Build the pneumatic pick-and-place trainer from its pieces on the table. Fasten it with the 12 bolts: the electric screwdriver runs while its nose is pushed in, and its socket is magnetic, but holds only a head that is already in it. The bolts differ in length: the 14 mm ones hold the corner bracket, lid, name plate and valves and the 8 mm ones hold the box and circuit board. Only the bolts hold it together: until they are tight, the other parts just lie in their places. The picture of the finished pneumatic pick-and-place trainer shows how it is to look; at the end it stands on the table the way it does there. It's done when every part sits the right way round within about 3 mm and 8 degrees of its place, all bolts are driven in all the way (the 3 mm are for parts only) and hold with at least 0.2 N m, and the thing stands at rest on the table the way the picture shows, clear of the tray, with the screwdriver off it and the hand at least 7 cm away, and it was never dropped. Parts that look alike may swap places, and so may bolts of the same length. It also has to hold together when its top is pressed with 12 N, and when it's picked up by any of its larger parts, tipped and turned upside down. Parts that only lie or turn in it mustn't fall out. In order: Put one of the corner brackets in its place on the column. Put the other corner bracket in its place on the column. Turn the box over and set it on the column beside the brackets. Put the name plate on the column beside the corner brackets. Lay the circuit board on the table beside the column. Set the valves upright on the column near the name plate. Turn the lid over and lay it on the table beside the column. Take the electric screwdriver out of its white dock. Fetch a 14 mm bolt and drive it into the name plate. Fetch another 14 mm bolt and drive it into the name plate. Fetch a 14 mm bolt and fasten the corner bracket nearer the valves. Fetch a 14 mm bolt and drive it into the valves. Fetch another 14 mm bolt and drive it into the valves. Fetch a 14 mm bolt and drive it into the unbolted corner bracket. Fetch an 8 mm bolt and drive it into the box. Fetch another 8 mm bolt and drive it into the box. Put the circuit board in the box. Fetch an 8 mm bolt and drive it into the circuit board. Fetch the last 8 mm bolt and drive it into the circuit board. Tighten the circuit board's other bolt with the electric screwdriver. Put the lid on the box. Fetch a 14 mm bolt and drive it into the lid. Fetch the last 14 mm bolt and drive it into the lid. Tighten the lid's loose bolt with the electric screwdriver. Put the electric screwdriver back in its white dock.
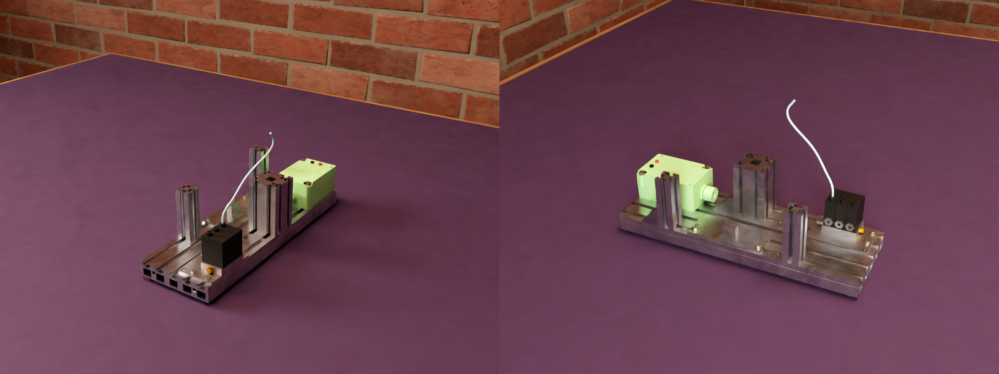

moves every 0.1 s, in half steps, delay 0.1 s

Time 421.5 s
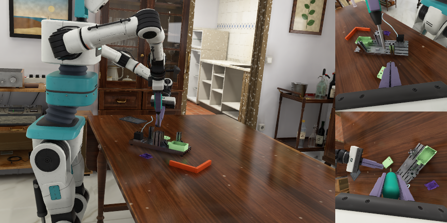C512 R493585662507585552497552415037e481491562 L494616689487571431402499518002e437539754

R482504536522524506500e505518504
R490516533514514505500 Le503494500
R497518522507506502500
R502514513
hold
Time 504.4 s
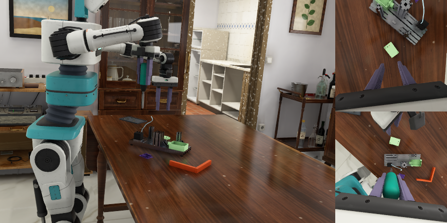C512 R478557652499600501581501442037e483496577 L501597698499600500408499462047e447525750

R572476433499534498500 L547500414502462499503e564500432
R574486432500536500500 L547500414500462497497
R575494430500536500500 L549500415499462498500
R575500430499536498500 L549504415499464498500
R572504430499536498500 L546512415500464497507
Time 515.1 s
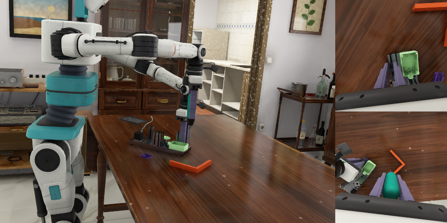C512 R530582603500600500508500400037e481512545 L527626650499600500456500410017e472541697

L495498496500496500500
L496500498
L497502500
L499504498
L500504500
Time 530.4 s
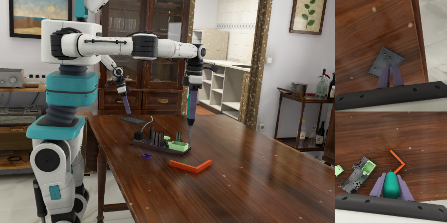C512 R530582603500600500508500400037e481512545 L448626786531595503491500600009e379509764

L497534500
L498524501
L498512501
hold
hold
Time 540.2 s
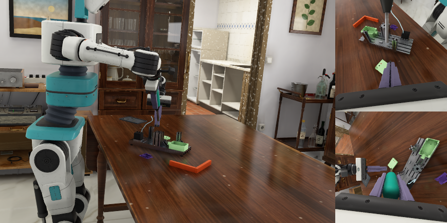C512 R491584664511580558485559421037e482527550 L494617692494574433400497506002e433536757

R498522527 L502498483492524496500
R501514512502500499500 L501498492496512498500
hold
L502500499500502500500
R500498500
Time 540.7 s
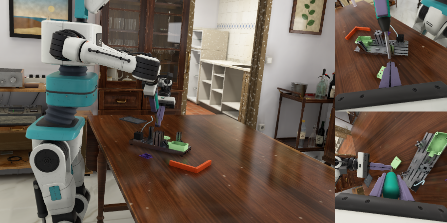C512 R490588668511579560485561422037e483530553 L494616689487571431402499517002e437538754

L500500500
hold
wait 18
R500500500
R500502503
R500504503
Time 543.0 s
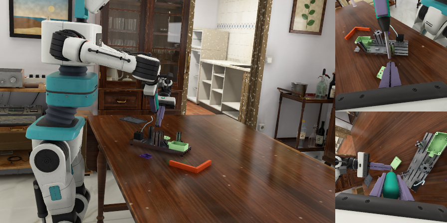C512 R491588668512579560485561422037e483530554 L494616689487571431402499518002e437538754

R500504503 L500498500
R500504503
R500502503
R500502503
hold
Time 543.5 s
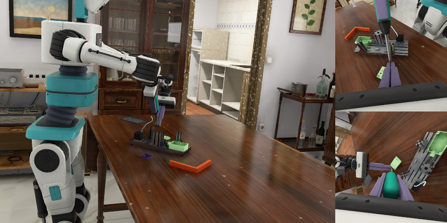C512 R491589669511579560485561422037e483531555 L494616689487571431402499518002e437538754

R500500500
R501500502
R500502503500498497500
R497502502500496497500
R498500501498492494500
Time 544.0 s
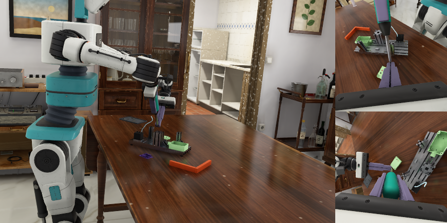C512 R491590670512579560486561422037e483531555 L494616690487572431402499518002e437538754

R501500502498488491500
R504500502499484488500
R503500500498480487500
R502502499497478482500
R499504498497474480500
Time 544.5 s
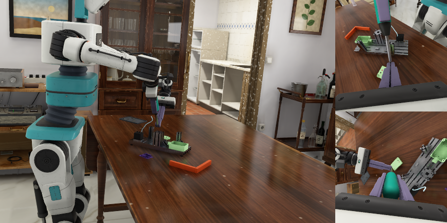C512 R491590670511579560501560420037e483530555 L494616690487572431402499518002e437538754

R499502498495470476500
R500502500493466475500
R500502503494464472500e503476508
R501502502494462472500
R501502502493460470500
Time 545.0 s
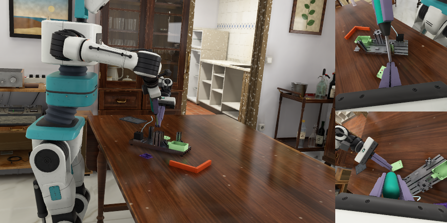C512 R491591670511579560538553424037e484526555 L494616690487572432402499518002e437537754

R500502503494460469500
R501500502494460469500
R500500500495460471500
R500500500496470478500
R500500500499486488500
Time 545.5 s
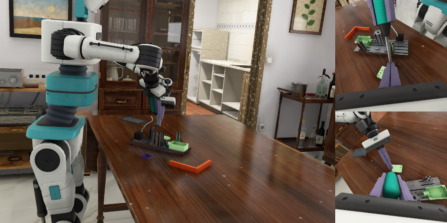C512 R491591670510579560576533444037e484520556 L494616690487572432402499518001e437537754

hold
hold
hold
R500500503
hold
R500500503502514509500
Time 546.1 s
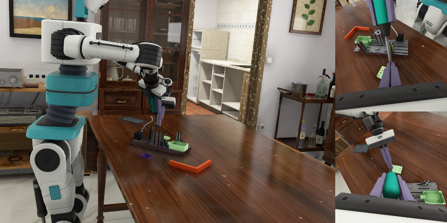C512 R491591670511579560581528448037e484520556 L494616690487572432402499518002e437537754

R501502504504530522500
R501502504505538529500
R500502503506540531500
R498502501507542530500
R498500501507540530500
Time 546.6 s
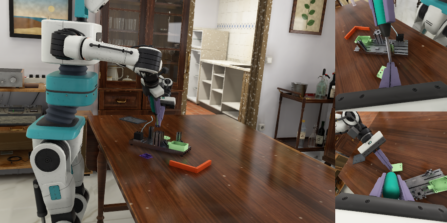C512 R491591670511579560555545430037e484523557 L494616690487572432402499518001e437537754

R501500502504528522500
hold
hold
hold
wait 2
R498502501501504502500
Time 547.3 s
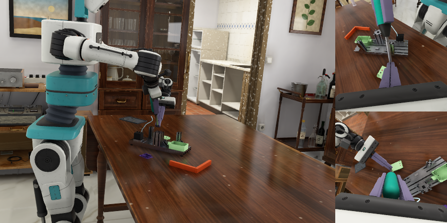C512 R491591670511579560537553424037e484526556 L494616690487572432402499518001e437537754

R498502501502510506500
R501500502502516513500
R501500502502520516500
R500500503504522515500
R500500503504522515500
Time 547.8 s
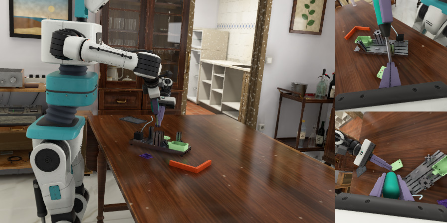C512 R491591670511579560523557421037e483527556 L494616690487572432402499518001e437537754

R500500503502518513500
R501502502502512509500
hold
hold
hold
hold
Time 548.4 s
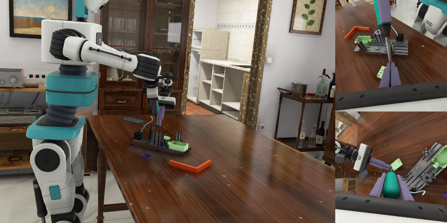C512 R491591670511579560510559420037e483529556 L494616690487572432402499518002e437537754

hold
hold
hold
hold
hold
L499496498498500501515
L499498498498500501508
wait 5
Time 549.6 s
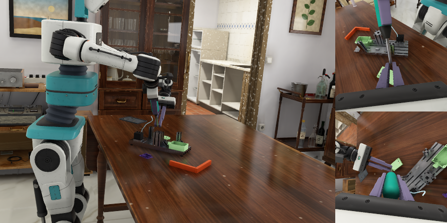C512 R491592671511580560509559420037e483530556 L494616689487571431402499518011e437537754

R499492496 L499496506
R497484490 L501488514
R498464484 L497486532503500498500
R499442483 L488488550508502497500
R506432485496500501500e504450492 L472496569515502496500
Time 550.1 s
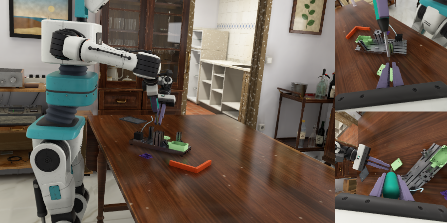C512 R491586668511579560509559420037e483528554 L494614694487572432402499518009e436536755

R516434488491500502500 L459506584519504495500
R535444483482500503500 L450512593522504496500
R559456472471500505500 L450514596524504495500
R576466465462500506500 L451514598524504495500
R584474459458500507500 L451514598524504495500
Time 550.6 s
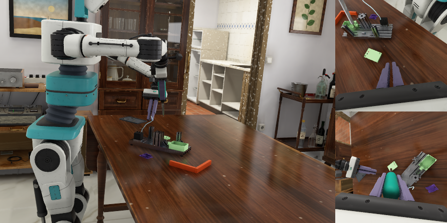C512 R501571662508589544508544410037e485514557 L482616719489585448402500521009e423529762

R587482459456500505500 L450514596524504495500
R587494459456498505500 L448514597524504495500
R574512462462500503500 L448516597524504495500
R554528469471500502500 L448516597524504495500
R535550481482500499500 L448514597522504496500
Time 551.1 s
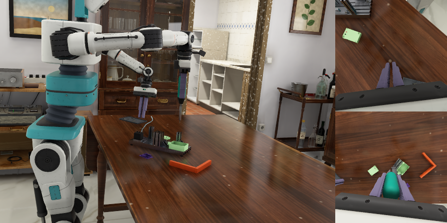C512 R522570652501600508507508401037e484505580 L468620746493595468403501524009e407523767

R519570488490500500500 L449512599524504495500
R511580494 L451510600524504495500
R505576496 L449510599524504495500
R502560499499500498500 L452510592524504495500
R500538500 L458510580520504497500
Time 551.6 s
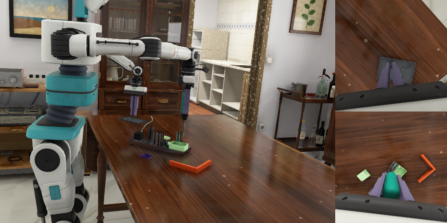C512 R526589650500600501507501400037e484514587 L454623773498599490404501528009e395517767

R500518500 L470506560515502496500
L480504540510502497500
L490502520
L496502508503500500500
hold
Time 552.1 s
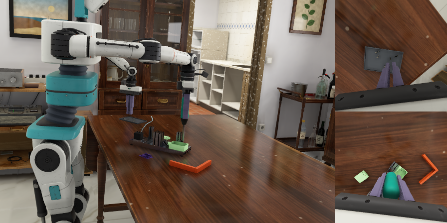C512 R526593650500600501507501400037e483517588 L448625785500600500405500530009e390514767

hold
hold
hold
hold
hold
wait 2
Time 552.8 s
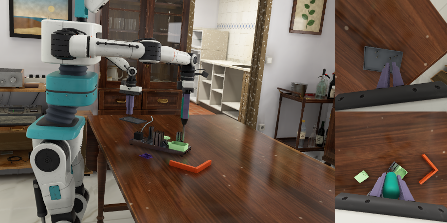C512 R526593650500600501507501400037e483517588 L448625785500600500405500530009e390514767

hold
hold
hold
hold
hold
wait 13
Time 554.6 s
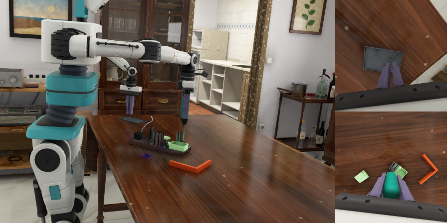C512 R526593650500600501507501400037e483517588 L448625785500600500405500530009e390514767

hold
hold
hold
hold
hold
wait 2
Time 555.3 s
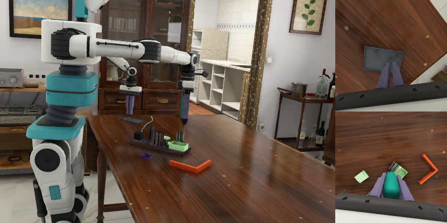C512 R526593650500600501507501400037e483517588 L448625785500600500405500530009e390514767

hold
hold
hold
hold
hold
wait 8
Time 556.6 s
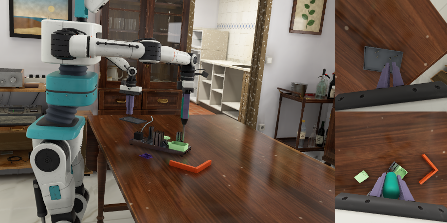C512 R526593650500600501507501400037e483517588 L448625785500600500405500530009e390514767

R500500500
R500506500
R500510500 L500502500
R500510500 L499510498
R500508500 L499522496
R500506500 L498534494
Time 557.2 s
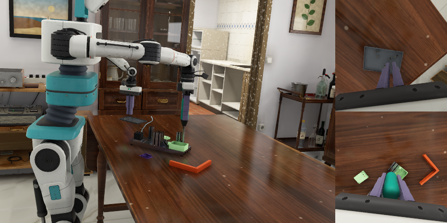C512 R526595650500600501507501400037e483519588 L448626785500600500405500530009e390514767

L498534494
R500496500 L499524496
R500492500 L500514497
hold
hold
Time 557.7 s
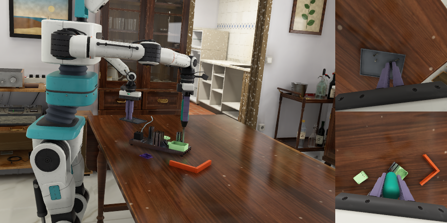C512 R526596650500600501507501400037e483519588 L448633783500600500405499530009e394517767

L498502501500500500491
hold
hold
hold
hold
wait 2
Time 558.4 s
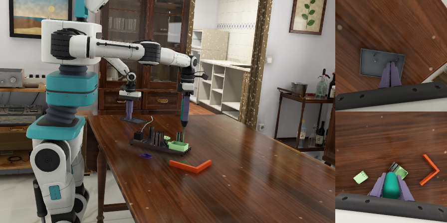C512 R526596650500600501507501400037e483519588 L448633783500600500405500530002e394517767

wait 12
R498498501
hold
hold
R500500500 L500498500
R500508500 L500488500
R500512500 L506480491497500500500
R500510500 L514480472494498502500
R500512500 L524486452490498503500
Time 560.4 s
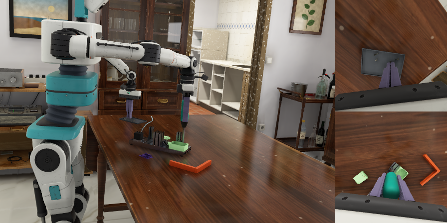C512 R526597650501600501507501400037e483520588 L449630782500600499405500530002e393516767

L534488432487498502500
L540488417485496504500
R497506500 L545488411484496505500
L547488406481498505500
L547488409481498505500
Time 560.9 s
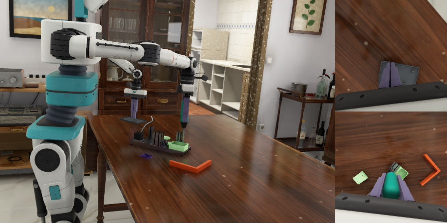C512 R526598650500600501507501400037e483520589 L457627764497599488404500527002e398519767

R499508498 L545488411481496505500e543516497
R500508497 L547486409481496505500
L547486409481496505500
L543490407481496505500
R502506499 L545488408482496503500
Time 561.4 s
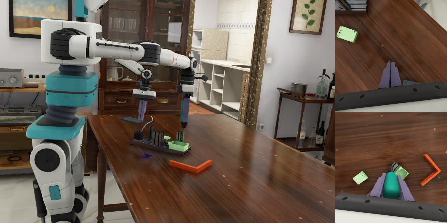C512 R526598650501600501507501400037e483520588 L470623738493595470403500524002e409524766

R503506500 L547486409482496503500
L546486412481496505500
R501508502 L546486412481496505500
L546488412482496503500e554516479
L546486412482496503500
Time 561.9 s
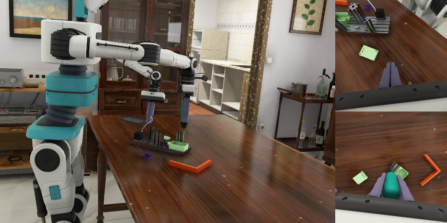C512 R526598650500600501507501400037e483520589 L483619711490587453402499520002e426531761

R500506500 L544486416482496503500
L539488425485498504500
R500508500 L529492443490498503500
L518494461493498500500
L511498479494498499500
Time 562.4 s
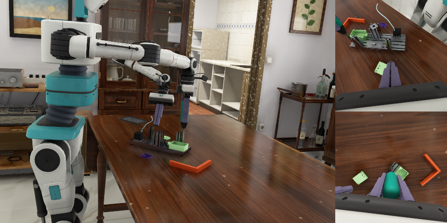C512 R526598650500600501507501400037e483520589 L493616692488581442402498518002e436535755

hold
L502500499
hold
hold
hold
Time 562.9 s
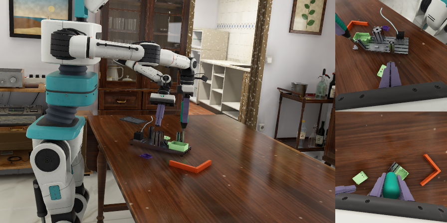C512 R526598650500600501507501400037e483520589 L494616689489579440402499517002e437535755

hold
hold
R502508499
R502510499
hold
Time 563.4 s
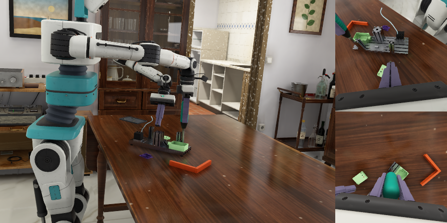C512 R526598650500600501507501400037e483520589 L494616689489579440402499517002e437535755

hold
R500508500
hold
hold
hold
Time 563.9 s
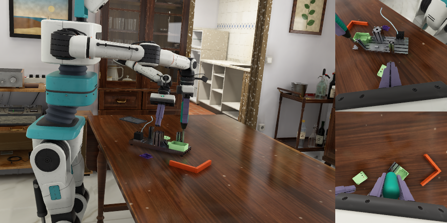C512 R526599650500600501507501400037e483520589 L494616689489579440402499517002e437535755

hold
R500508500
hold
hold
R500508500
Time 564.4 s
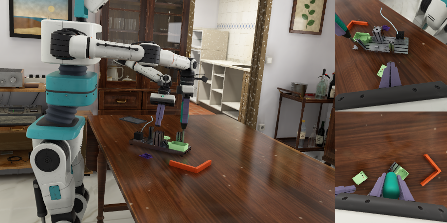C512 R526599650500600501507501400037e483520589 L494616689489579440402499517002e437535755

hold
hold
R500508500
hold
R500510500
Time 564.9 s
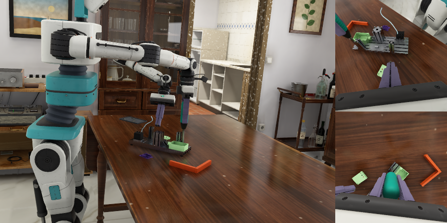C512 R526599650500600501508501400037e483521589 L494616689489579440402499517002e437535755

hold
hold
hold
hold
hold
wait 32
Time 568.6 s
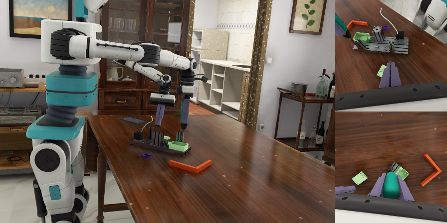C512 R526599650500600501507501400037e483521589 L494616689489579440402499517002e437535755

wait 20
R500498500
R500478500
R500454500
R500426500
R497410500
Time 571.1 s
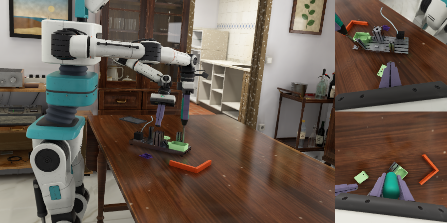C512 R526590650501600501507501400037e483516587 L494616689489579440402499517002e437535755

R498402501
R488410507506504501500
R470428513514506499500
R447454520526510498500
R429474529539514498500
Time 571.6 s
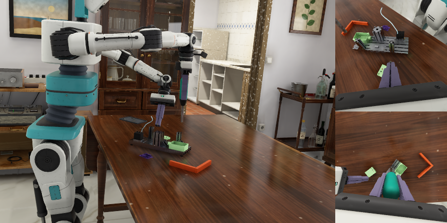C512 R520569653502599512503512401037e484506578 L494616690489579440402499517002e437535755

R414494535544518499500
R406506539548518501500
R408516537548516501500e493536415
R414524533543516500500 Le502498499
R432532526534512502500
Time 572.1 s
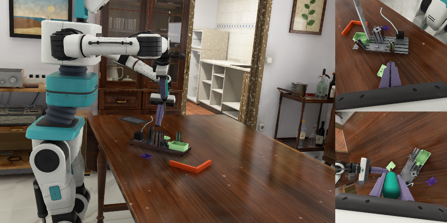C512 R498571661509587548489549413037e484511557 L494616689489579440402499517002e437536755

R456538518523506500500
R480552513511504502500
R495560516
R502556519
R503538518
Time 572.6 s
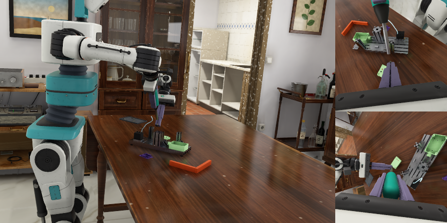C512 R490585666511580560484561422037e483522552 L494616689489579440402499517002e437535755

R503520510
hold
L500498500
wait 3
R500498500
hold
hold
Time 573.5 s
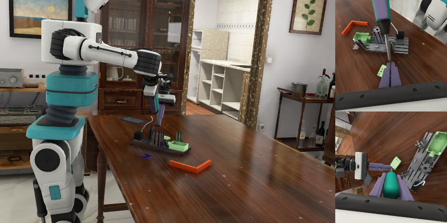C512 R491589669511580559484561422037e484525555 L494616690489579440402499517002e437535755

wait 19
R500498500
R500500503
R499500506
R500502503
hold
R501500502
